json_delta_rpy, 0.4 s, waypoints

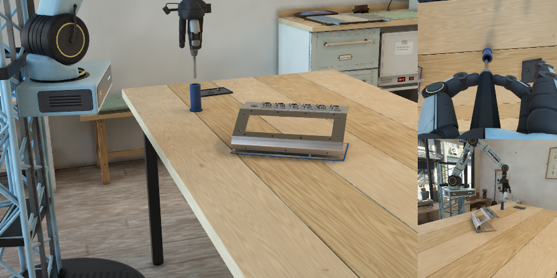R 439 471 225, 0 0 -100, -11 99 0, 22, tips 0 -26 158, 30 107 171, 0 19 160, -30 96 176. Camera 408 -1680 579, 3 95 -31, 100 -4 -3

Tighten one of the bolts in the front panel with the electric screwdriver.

{"arm": {"position": {"x": 12.0, "y": -13.6, "z": 12.3}, "grip": 0.05, "thumb": {"thumb_x": 0.0, "thumb_y": 12.0, "thumb_z": -5.2}, "index": {"index_x": 0.0, "index_y": -0.2, "index_z": 0.1}, "middle": {"middle_x": 0.0, "middle_y": -21.0, "middle_z": -12.0}, "ring": {"ring_x": 0.0, "ring_y": -0.3, "ring_z": 0.1}}}
